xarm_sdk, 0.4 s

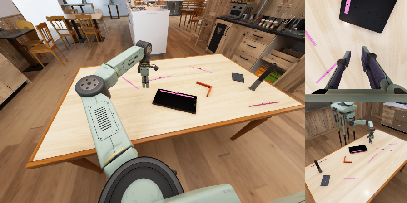R 833 -97 114, 0 1 -100, -97 23 0, 30. Base. Head -12 47. Camera 234 -17 572, 66 -15 -73, -21 -98 0
arm.set_servo_cartesian([833.0, -96.7, 113.8, -179.9, 0.6, -103.4])
arm.set_gripper_position(213)
base.move(0.0, 0.0, 0.0)
head.move(-12.4, 47.2)

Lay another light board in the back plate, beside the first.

arm.set_servo_cartesian([854.2, -26.0, 100.8, -179.9, 0.5, -71.3])
